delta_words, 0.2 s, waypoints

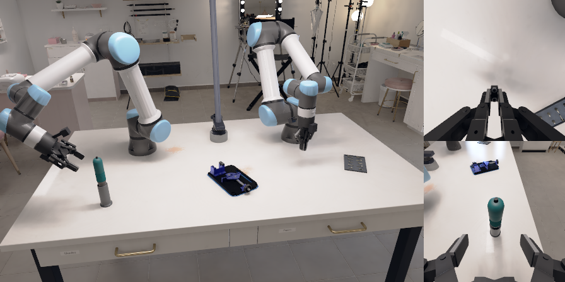R -519 585 1052, 73 68 9, 12 0 -99, 85. L 410 681 1342, 2 100 1, 82 -2 57, 12. Camera 785, -1 44 90, 100 3 0

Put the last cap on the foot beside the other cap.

R right 0 tipaway 0 L left 48 up 3 near 19 tipleft 1 close 12
